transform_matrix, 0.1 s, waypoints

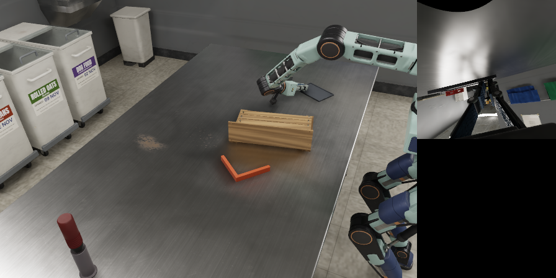R 545 -283 22, -34 -86 -39, 93 -37 0, 10. Base. Camera 193 1237 859, 41 -70 -59, -88 -46 -6
matrix: 0.142 0.930 -0.340 0.545 0.360 -0.368 -0.857 -0.283 -0.922 -0.001 -0.387 0.022; gripper: 0.010
base: 0.000 0.000 0.000

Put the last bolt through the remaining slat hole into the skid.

matrix: 0.145 0.927 -0.347 0.545 0.361 -0.376 -0.854 -0.282 -0.921 -0.001 -0.389 0.021; gripper: 0.005
base: 0.000 -0.001 0.000
